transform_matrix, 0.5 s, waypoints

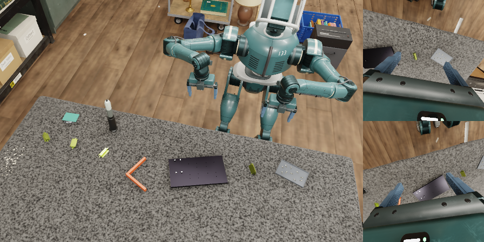R 419 -284 306, -3 12 -99, 1 99 12, 110. L 457 67 292, 0 0 -100, 0 100 0, 110. Base. Camera 1415 -195 1359, -61 -11 -79, -22 97 3
right matrix: -1.000 0.007 -0.029 0.419 0.004 0.993 0.117 -0.284 0.029 0.117 -0.993 0.306; gripper: 0.110
left matrix: -1.000 0.000 0.000 0.457 0.000 1.000 -0.001 0.067 0.000 -0.001 -1.000 0.292; gripper: 0.110
base: 0.000 0.000 0.000

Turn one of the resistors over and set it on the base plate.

right matrix: -1.000 -0.004 -0.003 0.428 -0.004 1.000 0.010 -0.281 0.003 0.010 -1.000 0.320
left matrix: -1.000 0.000 0.000 0.457 0.000 1.000 -0.001 0.067 0.000 -0.001 -1.000 0.291
